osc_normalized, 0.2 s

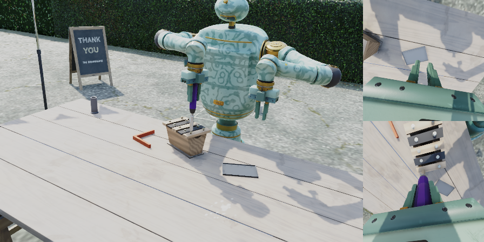R 517 43 286, 0 0 -100, -93 37 0, 28. L 418 311 238, 0 0 -100, 1 100 0, 20. Base. Camera 1628 649 692, -80 -47 -38, -52 85 4

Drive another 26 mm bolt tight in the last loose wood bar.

[0.003, -0.004, -0.033, 0.000, 0.000, 0.000, 1.00, 0.000, 0.000, 0.000, 0.000, 0.000, 0.000, 0.63, 0.000, 0.000, 0.000]
